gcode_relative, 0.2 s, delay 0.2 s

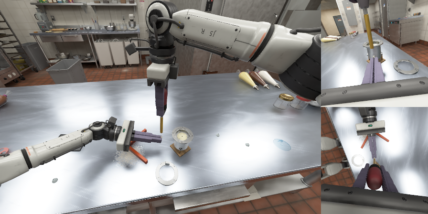R 499 -5 234, 0 0 -100, 97 -26 0, 36. L 498 7 64, 0 -98 -21, -100 0 0, 2. Base. Head 0 37. Camera 157 0 502, 79 0 -61, 0 -100 0

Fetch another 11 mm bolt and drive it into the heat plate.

T1 G91 G1 X0.3 Y0.2 Z-6.7 A0.0 B0.0 C0.0 S25.7
T2 G91 G1 X0.2 Y0.0 Z0.8 A0.0 B0.0 C0.0 S0.0
